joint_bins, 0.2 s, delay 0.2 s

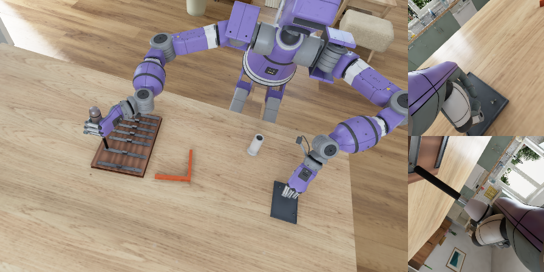R joints 81 67 -49 85 -12 -52 -1, 637 -601 168, 23 -97 -6, 97 23 -5, 0, tips 35 64 102, 20 38 68, 6 37 67, -9 33 62. L joints 134 51 -119 110 50 -40 61, 570 150 22, 5 -2 -100, -93 36 -5, 1, tips 18 -35 106, 18 -59 108, 7 -44 74, -10 -40 66. Torso joints 295. Base. Camera 1077 -156 902, -59 -5 -81, -26 96 13

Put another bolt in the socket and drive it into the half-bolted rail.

127 127 128 127 127 128 129 0 128 128 128 128 128 128 128 128 128 128 128 128 128 128 128 128 128 128 128 2 128 128 128 128 128 128 128 128 128 128 128 128 128 128 128 128
